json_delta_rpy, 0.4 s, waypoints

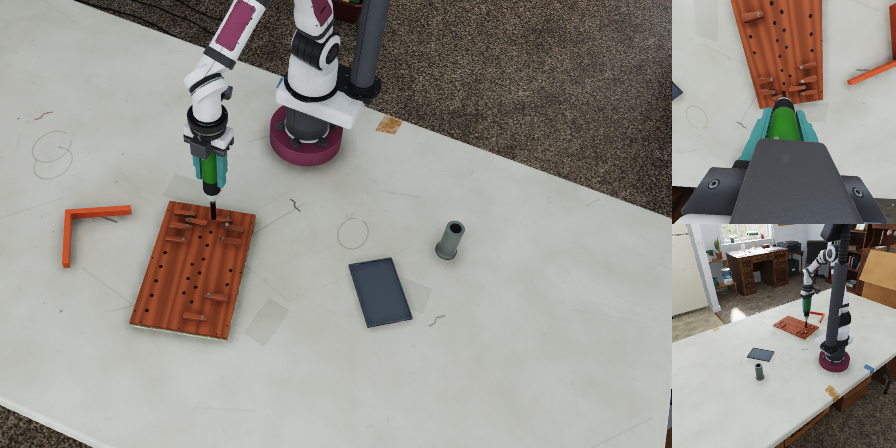R 327 -72 184, 0 0 -100, 1 -100 0, 34. Camera 1062 356 1255, -56 -13 -82, -37 92 11

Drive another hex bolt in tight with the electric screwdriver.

{"arm": {"position": {"x": 1.1, "y": 8.1, "z": 12.5}, "rotation": {"roll": 0.0, "pitch": 0.0, "yaw": -8.1}, "grip": 0.01}}
